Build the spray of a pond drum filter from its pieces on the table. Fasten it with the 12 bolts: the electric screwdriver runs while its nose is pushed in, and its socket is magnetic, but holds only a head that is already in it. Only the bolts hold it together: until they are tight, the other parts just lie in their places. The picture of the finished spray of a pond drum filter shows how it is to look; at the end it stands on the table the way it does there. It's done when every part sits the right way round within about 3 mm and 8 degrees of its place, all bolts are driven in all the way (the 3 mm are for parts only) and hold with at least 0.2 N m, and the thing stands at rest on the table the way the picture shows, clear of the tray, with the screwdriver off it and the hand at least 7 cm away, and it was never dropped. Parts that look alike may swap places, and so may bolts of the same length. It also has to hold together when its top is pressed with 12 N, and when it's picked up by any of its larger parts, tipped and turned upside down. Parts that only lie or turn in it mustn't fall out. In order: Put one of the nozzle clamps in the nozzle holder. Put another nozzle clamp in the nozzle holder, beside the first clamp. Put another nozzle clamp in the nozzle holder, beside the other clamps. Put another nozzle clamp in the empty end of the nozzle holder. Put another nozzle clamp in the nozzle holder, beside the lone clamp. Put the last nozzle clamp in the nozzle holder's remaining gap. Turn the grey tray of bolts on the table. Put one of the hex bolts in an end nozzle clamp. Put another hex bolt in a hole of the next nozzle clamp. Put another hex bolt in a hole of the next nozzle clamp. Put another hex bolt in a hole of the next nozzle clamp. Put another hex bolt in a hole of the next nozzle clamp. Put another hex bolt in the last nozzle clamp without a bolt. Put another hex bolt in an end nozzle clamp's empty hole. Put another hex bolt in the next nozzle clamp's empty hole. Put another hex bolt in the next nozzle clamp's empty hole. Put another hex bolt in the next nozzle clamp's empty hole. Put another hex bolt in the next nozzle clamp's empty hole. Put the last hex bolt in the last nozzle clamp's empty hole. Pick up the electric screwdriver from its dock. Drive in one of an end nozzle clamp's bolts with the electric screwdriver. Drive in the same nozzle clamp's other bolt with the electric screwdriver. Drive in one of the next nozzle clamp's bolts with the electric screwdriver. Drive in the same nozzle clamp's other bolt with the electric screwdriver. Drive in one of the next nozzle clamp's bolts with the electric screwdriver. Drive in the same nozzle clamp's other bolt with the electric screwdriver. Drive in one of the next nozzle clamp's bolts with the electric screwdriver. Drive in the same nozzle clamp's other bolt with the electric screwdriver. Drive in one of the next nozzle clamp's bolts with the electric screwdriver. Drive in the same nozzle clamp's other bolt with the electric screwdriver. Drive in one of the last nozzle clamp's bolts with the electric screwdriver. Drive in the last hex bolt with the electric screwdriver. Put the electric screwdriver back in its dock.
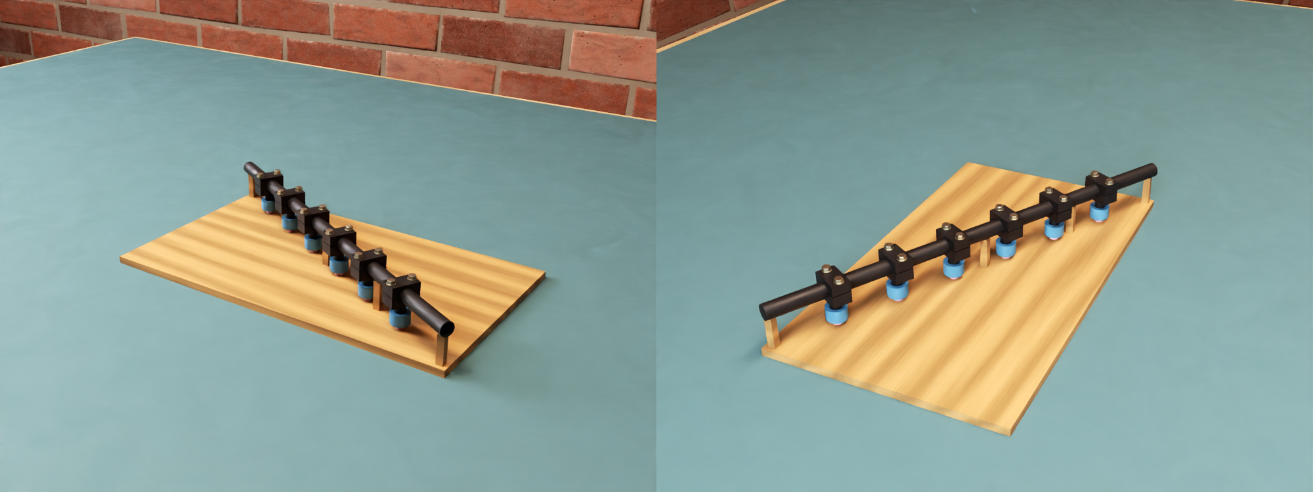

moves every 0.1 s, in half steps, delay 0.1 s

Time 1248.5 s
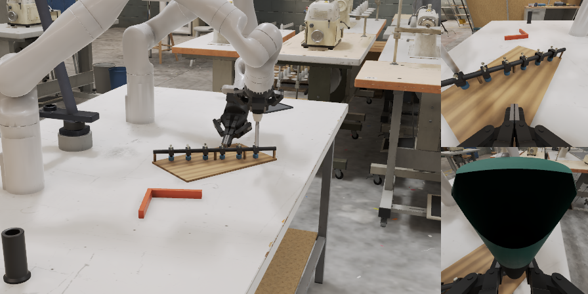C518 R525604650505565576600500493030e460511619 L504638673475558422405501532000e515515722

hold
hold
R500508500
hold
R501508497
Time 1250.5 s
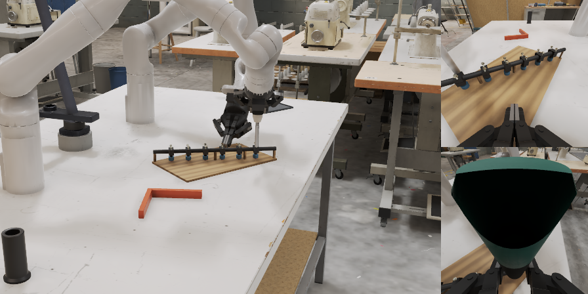C518 R525605650505564576600500493030e461511618 L504638673475558422405501532000e515515722

R500508500
hold
hold
hold
R501508502
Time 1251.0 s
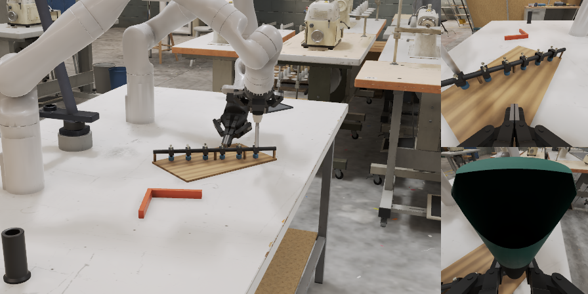C518 R525605650505564576600500493030e461511618 L504638673475558422405501532000e515515722

hold
hold
hold
R498508501
hold
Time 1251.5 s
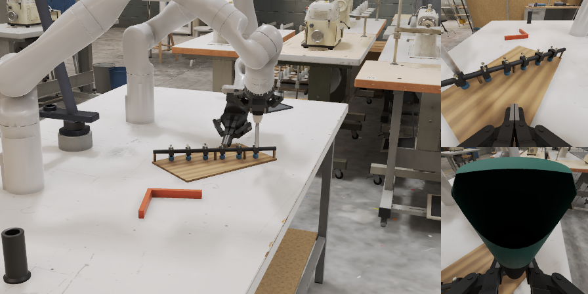C518 R525605650505565576600500493030e461511618 L504638673475558422405501532000e515515722

hold
hold
R501508502
R502508499
hold
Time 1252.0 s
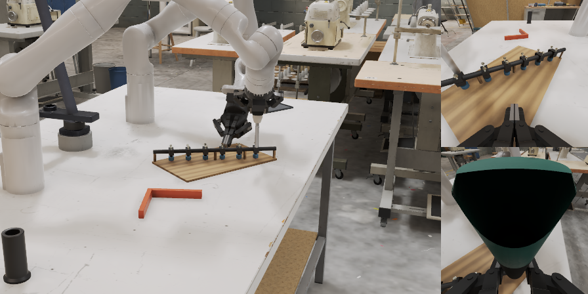C518 R524605650505565576600500493030e461512618 L504638673475558422405501532000e515515722

hold
R501508502
hold
hold
hold
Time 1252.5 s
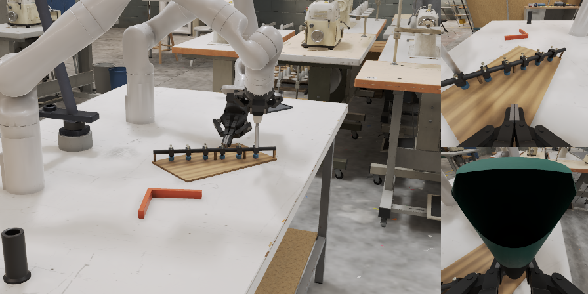C518 R525605650505565576600500493030e461512618 L504638673475558422405501532000e515515722

hold
hold
hold
hold
hold
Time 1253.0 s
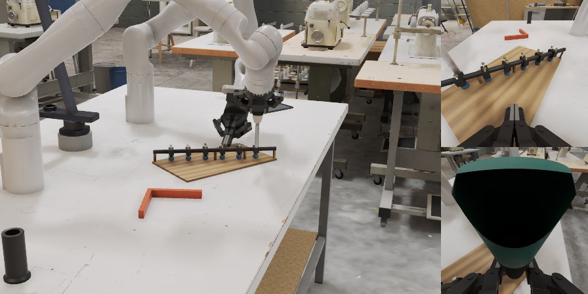C518 R525605650505565576600500493030e461512618 L504638673475558422405501532000e515515722

hold
hold
hold
hold
hold
